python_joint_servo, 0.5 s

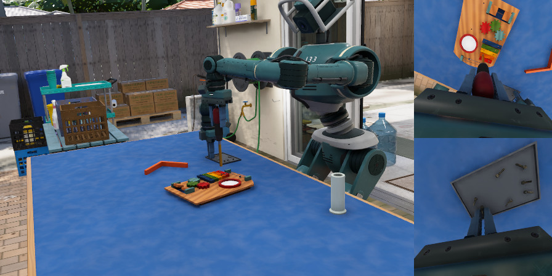R joints 89 61 -117 110 -101 64 -126, 398 -294 15, 0 0 -100, 4 100 0, 8. L joints 95 13 -86 80 -86 96 87, 490 15 223, 0 0 -100, 34 -94 0, 34. Torso joints 354. Base. Camera 1083 1354 520, -37 -90 -23, -92 39 -7
right.servo_j([1.551, 1.065, -2.038, 1.918, -1.758, 1.119, -2.200])
right.gripper.move(0.008)
left.servo_j([1.654, 0.235, -1.493, 1.394, -1.503, 1.678, 1.515])
left.gripper.move(0.034)
torso.move(0.354)
base.move(0.000, 0.000, 0.000)

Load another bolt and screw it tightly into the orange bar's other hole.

right.servo_j([1.552, 1.066, -2.037, 1.922, -1.758, 1.123, -2.198])
right.gripper.move(0.000)
left.servo_j([1.656, 0.235, -1.492, 1.395, -1.502, 1.680, 1.516])
left.gripper.move(0.000)
